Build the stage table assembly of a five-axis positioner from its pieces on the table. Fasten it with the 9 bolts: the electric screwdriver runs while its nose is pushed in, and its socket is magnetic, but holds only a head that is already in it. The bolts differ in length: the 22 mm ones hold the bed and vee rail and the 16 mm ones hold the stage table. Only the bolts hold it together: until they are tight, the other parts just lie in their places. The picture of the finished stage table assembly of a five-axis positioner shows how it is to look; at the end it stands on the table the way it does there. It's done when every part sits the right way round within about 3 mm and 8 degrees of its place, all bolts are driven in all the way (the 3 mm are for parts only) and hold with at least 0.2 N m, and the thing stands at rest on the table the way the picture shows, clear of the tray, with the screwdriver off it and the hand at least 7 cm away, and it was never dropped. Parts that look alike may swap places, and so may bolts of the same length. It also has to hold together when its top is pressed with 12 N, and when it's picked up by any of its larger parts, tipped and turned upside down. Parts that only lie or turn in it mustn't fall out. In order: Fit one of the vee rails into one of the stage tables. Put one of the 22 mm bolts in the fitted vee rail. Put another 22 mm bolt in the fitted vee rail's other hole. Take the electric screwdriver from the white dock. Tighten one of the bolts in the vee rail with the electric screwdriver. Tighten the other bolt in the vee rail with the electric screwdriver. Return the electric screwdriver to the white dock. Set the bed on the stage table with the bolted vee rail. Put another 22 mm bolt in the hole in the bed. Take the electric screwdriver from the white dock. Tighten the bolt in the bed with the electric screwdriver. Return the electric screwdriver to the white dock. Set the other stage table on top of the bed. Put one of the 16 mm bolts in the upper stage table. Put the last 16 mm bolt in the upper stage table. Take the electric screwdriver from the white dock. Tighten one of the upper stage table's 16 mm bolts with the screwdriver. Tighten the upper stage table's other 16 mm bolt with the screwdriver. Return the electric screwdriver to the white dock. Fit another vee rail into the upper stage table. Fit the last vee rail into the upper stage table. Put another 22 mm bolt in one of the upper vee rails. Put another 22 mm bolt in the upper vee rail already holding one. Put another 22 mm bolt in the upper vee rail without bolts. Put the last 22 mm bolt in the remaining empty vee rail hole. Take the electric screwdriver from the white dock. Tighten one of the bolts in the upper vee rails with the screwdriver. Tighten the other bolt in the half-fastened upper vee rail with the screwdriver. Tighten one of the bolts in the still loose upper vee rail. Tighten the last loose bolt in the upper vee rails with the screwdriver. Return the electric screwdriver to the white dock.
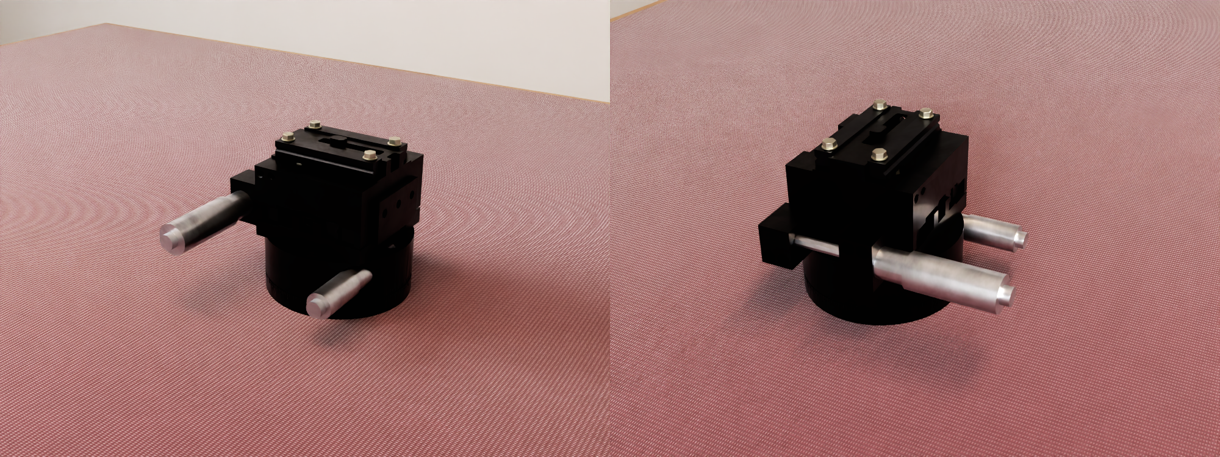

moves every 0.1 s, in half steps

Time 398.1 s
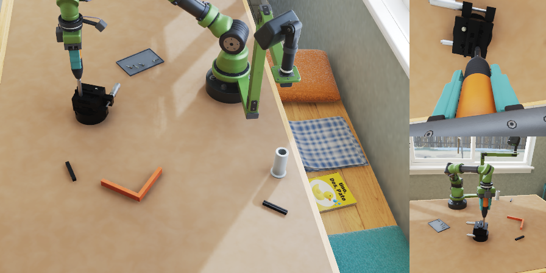C545 R416789613500600500514500401036e473746664

hold
R500510500
hold
hold
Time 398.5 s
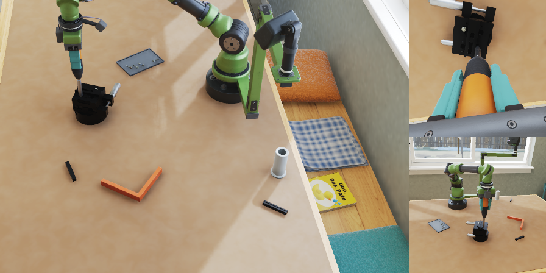C545 R416789613500600500514500401036e473746664

R501510502
hold
hold
R500510500
